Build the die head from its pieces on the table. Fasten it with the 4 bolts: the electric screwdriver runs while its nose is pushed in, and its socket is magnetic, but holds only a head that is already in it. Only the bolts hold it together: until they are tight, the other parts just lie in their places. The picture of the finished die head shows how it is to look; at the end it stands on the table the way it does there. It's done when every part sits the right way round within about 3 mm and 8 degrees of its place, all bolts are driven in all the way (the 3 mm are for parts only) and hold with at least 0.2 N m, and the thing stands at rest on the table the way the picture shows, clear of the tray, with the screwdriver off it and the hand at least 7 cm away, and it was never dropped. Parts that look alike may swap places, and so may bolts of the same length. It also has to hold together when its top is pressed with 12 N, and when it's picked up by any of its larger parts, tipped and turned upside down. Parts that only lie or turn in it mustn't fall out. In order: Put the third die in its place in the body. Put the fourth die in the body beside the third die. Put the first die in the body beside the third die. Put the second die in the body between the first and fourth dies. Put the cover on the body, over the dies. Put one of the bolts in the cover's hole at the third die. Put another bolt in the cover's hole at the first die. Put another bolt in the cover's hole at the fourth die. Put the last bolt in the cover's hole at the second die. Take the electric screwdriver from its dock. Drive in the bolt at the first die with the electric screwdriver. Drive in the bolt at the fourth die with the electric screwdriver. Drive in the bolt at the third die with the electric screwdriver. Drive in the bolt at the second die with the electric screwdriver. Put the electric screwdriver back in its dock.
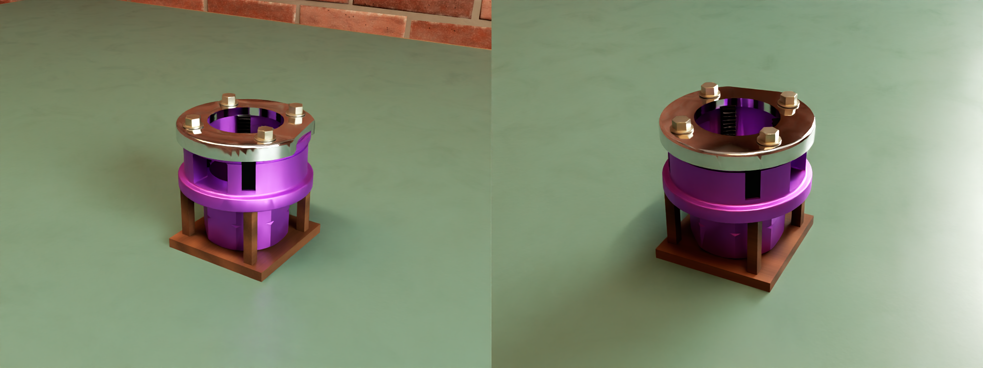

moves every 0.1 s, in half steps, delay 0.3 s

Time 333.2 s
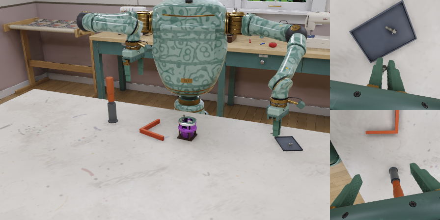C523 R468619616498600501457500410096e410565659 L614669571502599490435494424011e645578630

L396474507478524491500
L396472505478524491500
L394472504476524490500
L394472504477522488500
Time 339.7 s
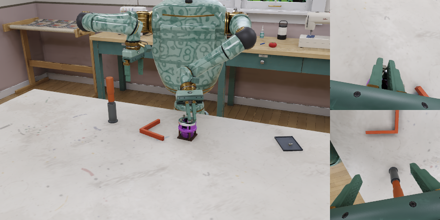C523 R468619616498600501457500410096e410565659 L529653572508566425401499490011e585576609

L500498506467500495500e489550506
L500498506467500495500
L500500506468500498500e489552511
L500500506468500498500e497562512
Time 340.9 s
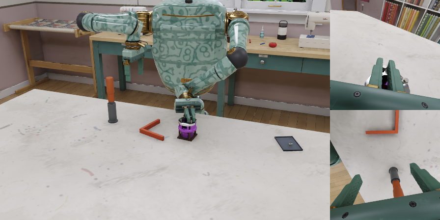C523 R468619616498600501457500410096e410565659 L529653575510519402400499490011e579599614

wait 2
L500500500499500502515
L500500500499500502508
L499500502500500500500
L501498503
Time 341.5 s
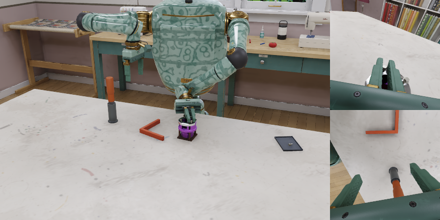C523 R468619616498600501457500410096e410565659 L529653575510519402400499490016e579599614

hold
hold
hold
hold
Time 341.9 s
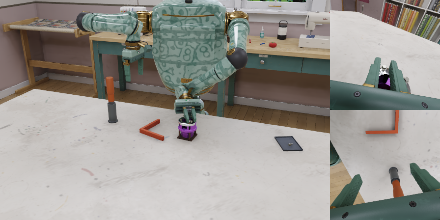C523 R468619616498600501457500410096e410565659 L529654575510519402401499490019e579599614

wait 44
L498494504
L498482510
L500472511500500500504
L500464506
L500454504500500500507
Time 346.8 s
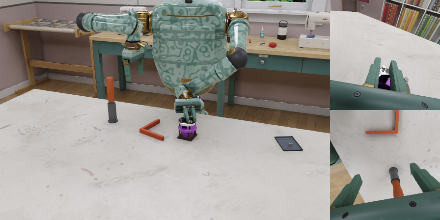C523 R468619616498600501457500410096e410565659 L528652576510520402400499490019e580599613

L500444504
L500444504498500499503
L500458504e509482495
L501476503
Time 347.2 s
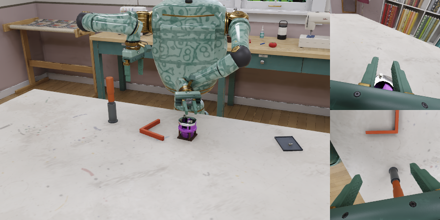C523 R468619616498600501457500410096e410565659 L528642577509520402400499490028e583595612

L500490500
hold
hold
hold
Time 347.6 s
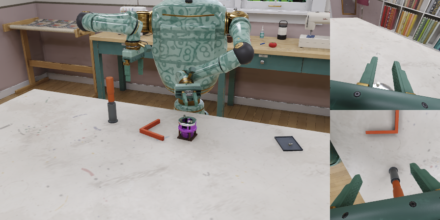C523 R468619616498600501457500410096e410564659 L528636578509519402400499490031e585592611

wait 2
L502500496501500503500
L503502493502498505500
L503504486501498507500e509502499
L503508482502498512500
L505508476503500514500e513500499
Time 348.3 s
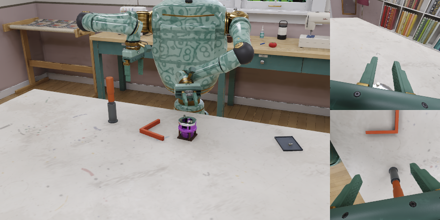C523 R468619616498600501457500410096e410564659 L528636577509520402400498490031e585592611

L505508472502502516500
L503510467502502516500e518498499
L501510461503504519500e522502500
L498510456502508520500e526500500
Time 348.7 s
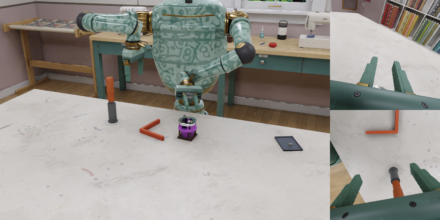C523 R468619616498600501457500410096e410565659 L529638572508522403401489489031e588592611

L496506453502510520500e526496500
L494502450501514518500e527496498
L492500447499520517500e530494499
L488498445499524517500e532496500
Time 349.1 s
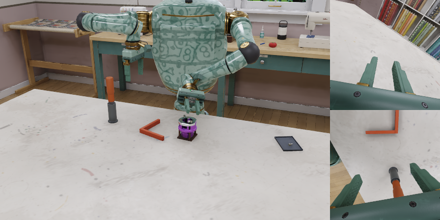C523 R468619616498600501457500410096e410564659 L529641563501524403403475492031e592592611

L487494447499528513500e533494503
L488494450499532508500e535494504
L490492455498534504500e537494504
L494494461497538497500e538496503
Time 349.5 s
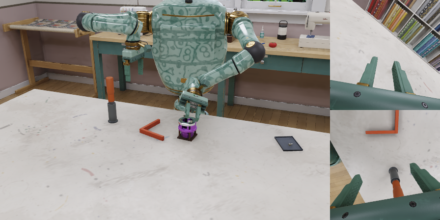C523 R468619616498600501457500410096e410565659 L527641552487524404407465504031e597591611

L499496465497540492500e539494505
L507504473499542487500e538494507
L516512483499542480500e540494508
L528522490500542474500e540494508
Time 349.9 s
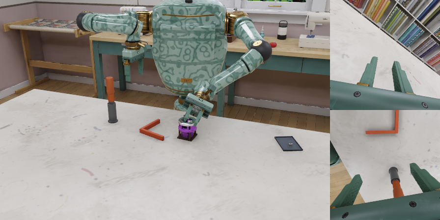C523 R468620616498600501457500410096e410565659 L525640542463522410411463527031e604590611

L542532493505540467500
L556540499506538464500
L572548504510536461500
L588556508514532456500
